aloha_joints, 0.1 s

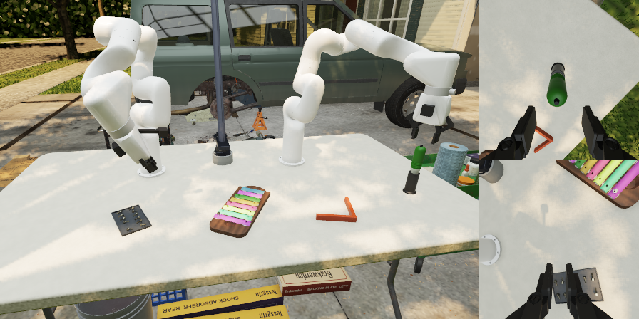R joints -38 -7 32 128 23 80 -114, 406 -282 958, -30 36 -88, 95 20 -25, 17. L joints -99 15 59 105 -14 68 85, 425 694 999, 0 0 -100, 87 50 0, 60. Camera 1308 -144 1360, -90 16 -41, 17 99 0
[-1.723, 0.261, 1.035, 1.829, -0.242, 1.185, 1.479, 0.67, -0.662, -0.116, 0.558, 2.239, 0.395, 1.391, -1.989, 0.19]

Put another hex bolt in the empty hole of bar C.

[-1.723, 0.261, 1.035, 1.829, -0.242, 1.185, 1.478, 0.67, -0.700, 0.025, 0.501, 2.182, 0.391, 1.422, -2.159, 0.19]
